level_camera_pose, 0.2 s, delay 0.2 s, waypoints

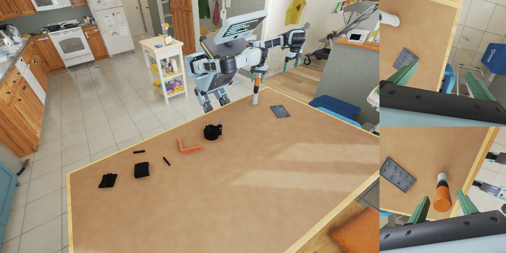R 441 661 1294, 0 100 0, -86 0 50, 62. L 698 609 1352, 0 100 0, 87 0 50, 110. Base. Camera 1617, -7 63 77, 99 11 0
R610665574500600500414500550062 L674652588500600500587500550110 B500500500

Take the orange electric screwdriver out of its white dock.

R610676574501600501414500550062
